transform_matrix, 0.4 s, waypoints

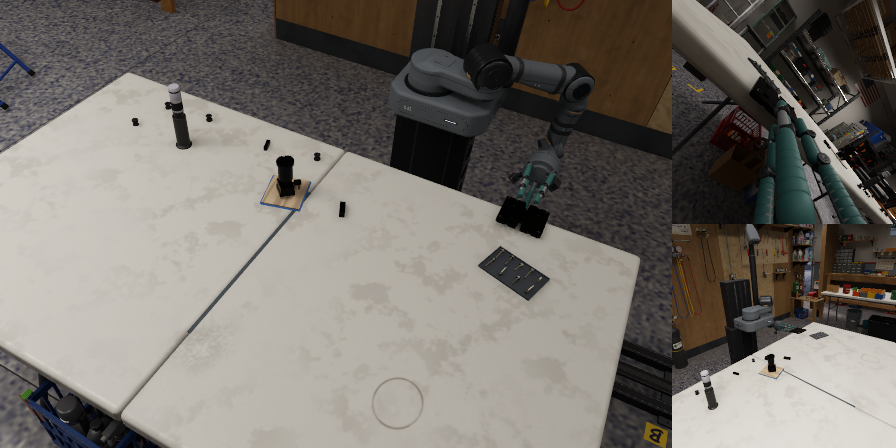R 193 374 10, 100 0 6, -6 5 100, 36. Base. Camera 1525 423 1098, -64 -31 -71, -47 88 4
matrix: 0.005 -0.055 0.998 0.193 0.999 0.051 -0.002 0.374 -0.051 0.997 0.055 0.010; gripper: 0.036
base: 0.000 0.000 0.000

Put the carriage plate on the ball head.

matrix: 0.005 -0.055 0.998 0.219 0.999 0.052 -0.002 0.372 -0.052 0.997 0.056 0.013
